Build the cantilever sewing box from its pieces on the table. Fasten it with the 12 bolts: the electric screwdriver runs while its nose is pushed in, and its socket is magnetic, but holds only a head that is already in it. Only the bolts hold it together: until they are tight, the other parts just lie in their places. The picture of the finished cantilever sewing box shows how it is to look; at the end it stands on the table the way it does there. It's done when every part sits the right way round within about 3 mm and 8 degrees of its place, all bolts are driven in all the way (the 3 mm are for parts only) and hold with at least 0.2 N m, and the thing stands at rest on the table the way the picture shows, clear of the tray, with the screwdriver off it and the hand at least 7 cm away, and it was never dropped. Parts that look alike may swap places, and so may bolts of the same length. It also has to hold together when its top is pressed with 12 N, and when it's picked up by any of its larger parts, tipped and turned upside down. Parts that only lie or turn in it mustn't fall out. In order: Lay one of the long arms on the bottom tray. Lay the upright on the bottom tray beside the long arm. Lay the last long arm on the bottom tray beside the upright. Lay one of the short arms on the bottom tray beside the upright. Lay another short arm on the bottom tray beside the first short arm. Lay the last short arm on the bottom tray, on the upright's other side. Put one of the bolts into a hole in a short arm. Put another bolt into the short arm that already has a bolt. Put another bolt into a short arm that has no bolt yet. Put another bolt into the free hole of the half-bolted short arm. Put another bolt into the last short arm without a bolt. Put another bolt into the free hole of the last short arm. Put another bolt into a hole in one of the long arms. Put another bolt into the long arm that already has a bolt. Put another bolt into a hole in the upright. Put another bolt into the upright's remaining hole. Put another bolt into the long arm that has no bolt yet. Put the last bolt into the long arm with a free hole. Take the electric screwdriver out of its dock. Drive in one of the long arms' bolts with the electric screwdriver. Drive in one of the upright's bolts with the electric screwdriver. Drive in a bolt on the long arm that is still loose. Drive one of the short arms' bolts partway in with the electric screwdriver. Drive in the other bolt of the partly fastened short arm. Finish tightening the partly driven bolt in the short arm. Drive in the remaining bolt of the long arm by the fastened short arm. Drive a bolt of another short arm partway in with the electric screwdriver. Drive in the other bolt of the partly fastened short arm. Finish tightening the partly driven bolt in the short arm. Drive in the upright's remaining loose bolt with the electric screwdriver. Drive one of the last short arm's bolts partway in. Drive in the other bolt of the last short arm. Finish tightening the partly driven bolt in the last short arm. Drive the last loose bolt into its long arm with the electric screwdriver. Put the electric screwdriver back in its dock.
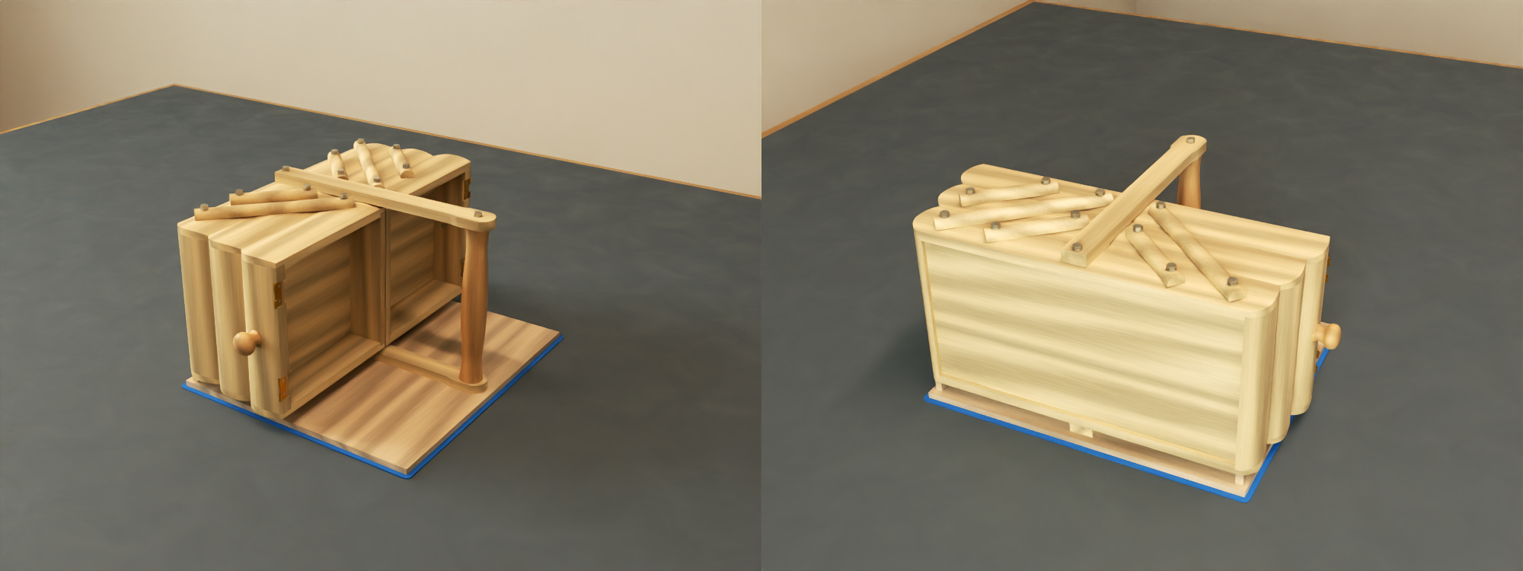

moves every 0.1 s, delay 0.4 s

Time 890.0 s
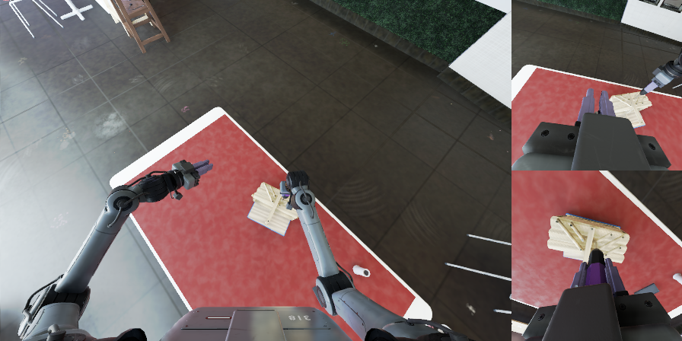C568 R536709300500600499600499496032e557652213 L453658320560552560570500429013e377628212 E500569

hold
hold
hold
hold
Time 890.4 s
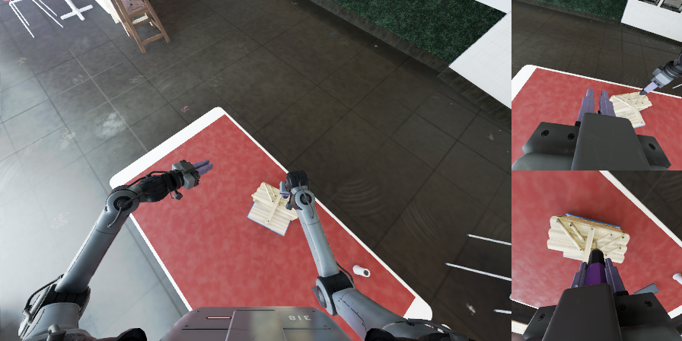C568 R536709300501600499600499496032e557652213 L453658320560552560570500429013e377628212 E500569

R501505498
hold
R500504498
hold
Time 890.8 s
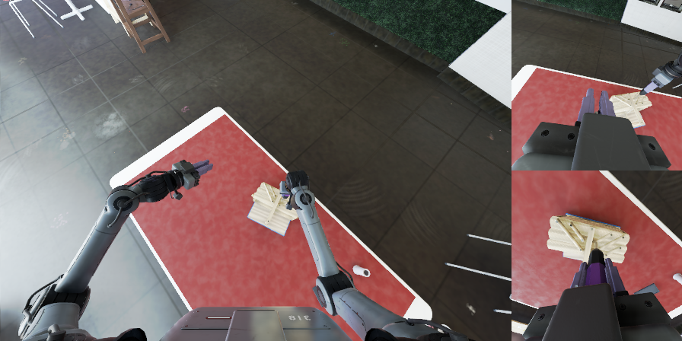C568 R536709300501600499600499496032e557652213 L453658320560552560570500429013e377628212 E500569

hold
hold
hold
hold
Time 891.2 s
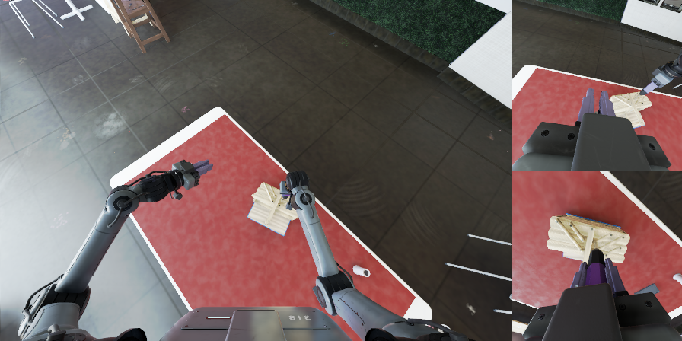C568 R536710300501600499600499496032e557652213 L453658320560552560570500429013e377628212 E500569

hold
hold
R500505498
hold
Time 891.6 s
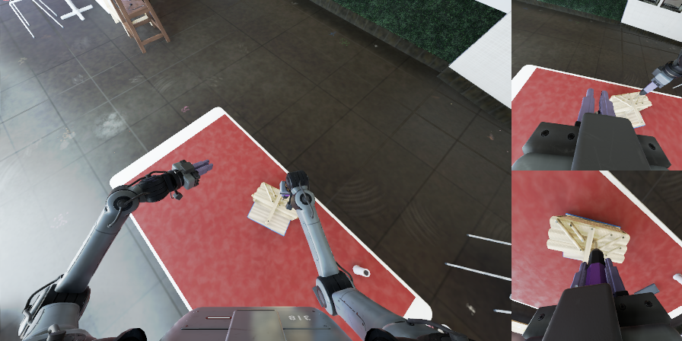C568 R536710300501600499600499496032e557652213 L453658320560552560570500429013e377628212 E500569

hold
R501503498
hold
hold
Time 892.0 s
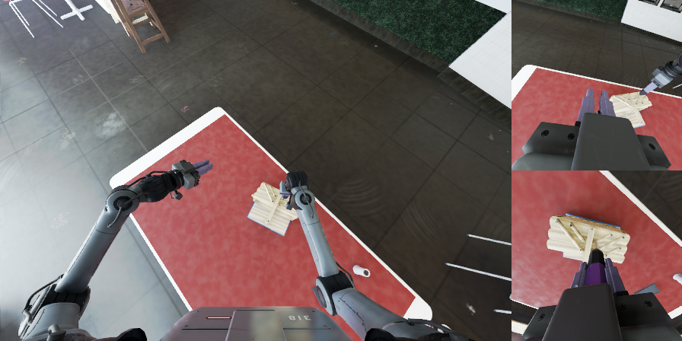C568 R536710300501600499600499496032e557652213 L453658320560552560570500429013e377628212 E500569

hold
hold
hold
hold
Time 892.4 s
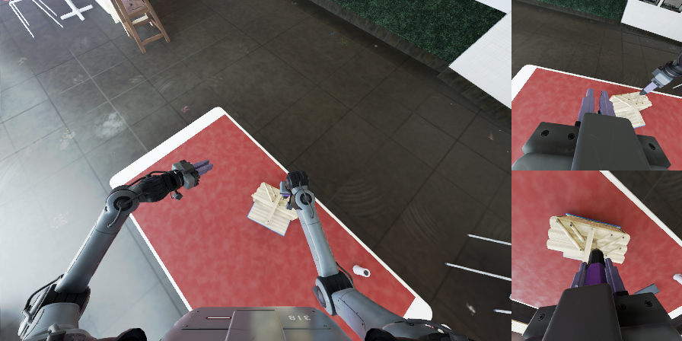C568 R536710300500600499600500495032e557652213 L453658320560552560570500429013e377628212 E500569

hold
hold
hold
R500504498
